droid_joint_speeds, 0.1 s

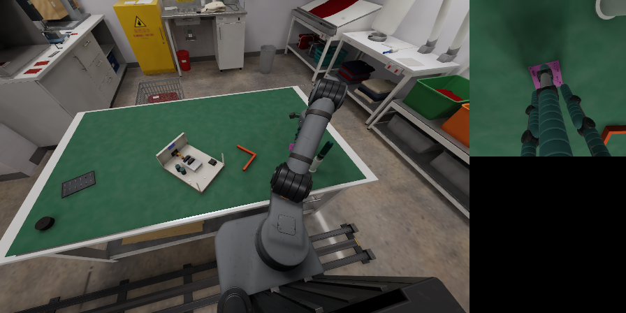R joints 27 13 47 81 -16 61 34, 536 -352 56, 0 1 -100, -100 1 0, 44. Torso joints 681. Base. Camera 12 153 747, 58 -13 -80, -22 -98 0

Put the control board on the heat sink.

[-0.02, 0.02, 0.08, 0.04, 0.05, -0.14, 0.04, 0.84, 0.000, 0.000, 0.000, 0.00]
